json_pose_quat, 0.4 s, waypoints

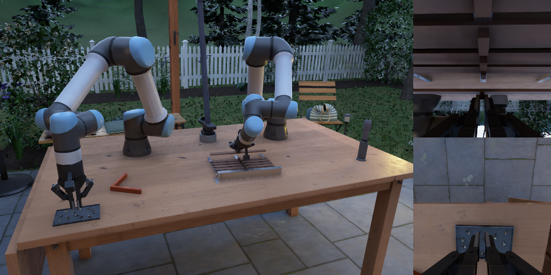R 659 -685 80, 1 0 -100, 0 -100 0, 8. L 332 47 67, -76 12 -64, -15 -99 -1, 7. Camera 1639 -570 612, -90 31 -32, 32 95 1
{"right": {"position": [0.659, -0.685, 0.080], "rotation": [0.002, -1.000, -0.001, -0.003], "gripper": 0.008}, "left": {"position": [0.332, 0.047, 0.067], "rotation": [0.036, -0.904, 0.066, 0.420], "gripper": 0.007}}

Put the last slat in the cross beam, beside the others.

{"right": {"position": [0.658, -0.685, 0.080], "rotation": [0.005, -1.000, -0.002, -0.005], "gripper": 0.009}, "left": {"position": [0.333, 0.045, 0.061], "rotation": [0.031, -0.905, 0.065, 0.420], "gripper": 0.000}}
